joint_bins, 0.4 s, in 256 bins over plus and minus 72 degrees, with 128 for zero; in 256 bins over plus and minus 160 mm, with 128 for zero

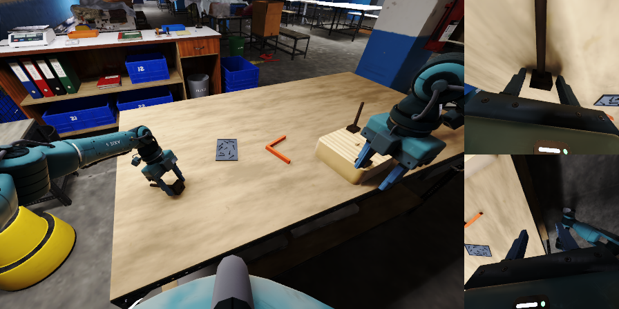R joints 100 69 -91 115 -84 95 116, 400 -310 257, 0 0 -100, -94 -34 0, 56. L joints 75 29 -104 48 -58 70 75, 550 204 27, -18 -40 -90, 91 -41 0, 60. Torso joints 398. Base. Head 0 42. Camera 113 0 572, 74 0 -67, 0 -100 0

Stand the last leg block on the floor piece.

128 128 128 128 128 128 128 131 127 127 128 128 128 127 128 140 128 128 128 128 128 128
